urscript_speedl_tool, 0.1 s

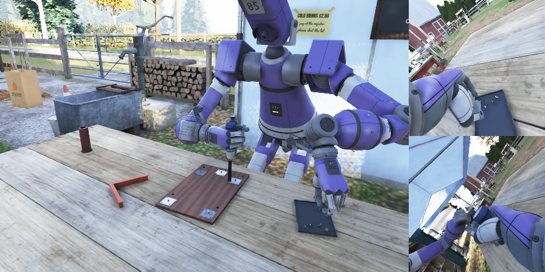R 149 312 859, 100 -3 9, 9 -1 -100, 0, tips 35 64 102, 21 38 68, 5 37 67, -9 34 62. L 313 447 626, 0 100 0, -9 0 100, 4, tips 17 -33 106, 18 -61 108, 6 -44 74, -10 -40 66. Base. Camera 498, 0 35 94, 100 0 0

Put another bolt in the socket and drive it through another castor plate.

speedl(in_tool([0.004, -0.002, -0.009, 0.00, 0.00, 0.00]), a=5) # right
rq_move(255) # right
set_thumb([0.000, 0.000, 0.000]) # right
set_index([-0.011, 0.009, -0.001]) # right
set_middle([0.000, 0.000, 0.000]) # right
set_ring([0.000, 0.000, 0.000]) # right
speedl(in_tool([0.000, 0.000, 0.000, 0.00, 0.00, 0.00]), a=5) # left
rq_move(243) # left
set_thumb([0.000, 0.000, 0.000]) # left
set_index([0.000, 0.000, 0.000]) # left
set_middle([0.000, 0.000, 0.000]) # left
set_ring([0.000, 0.000, 0.000]) # left
set_base([0.000, 0.000, 0.00])
